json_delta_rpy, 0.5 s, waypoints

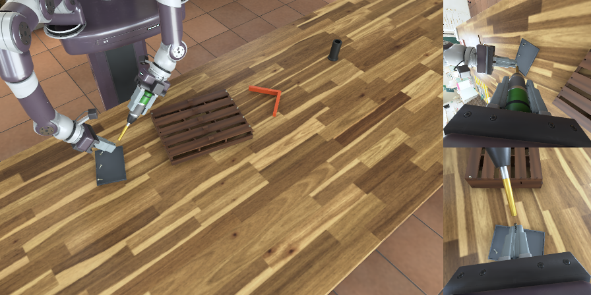R 369 -219 88, 11 62 -78, 99 0 14, 2. L 354 -98 191, 10 -70 -71, 9 71 -69, 34. Base. Camera 1205 -315 1022, -54 34 -77, 52 85 1

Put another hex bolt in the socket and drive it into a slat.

{"right": {"position": {"x": 0.7, "y": 0.4, "z": 0.9}, "rotation": {"roll": -0.1, "pitch": 0.0, "yaw": 0.0}, "grip": 0.00}, "left": {"position": {"x": 0.2, "y": -14.3, "z": -9.1}, "rotation": {"roll": -0.1, "pitch": -0.1, "yaw": 0.0}, "grip": 0.00}, "base": {"forward": 0.0, "left": -0.1, "turn_left": 0.0}}
